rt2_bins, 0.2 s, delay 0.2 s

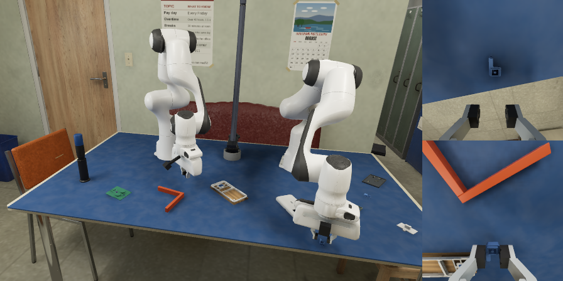R 407 -168 83, 0 -1 -100, -69 -72 1, 16. L 682 375 51, 1 0 -100, 25 97 0, 30. Camera 1489 128 681, -92 -16 -36, -18 98 2

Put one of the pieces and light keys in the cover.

0 121 162 124 128 127 129 223 128 128 128 128 128 128 160
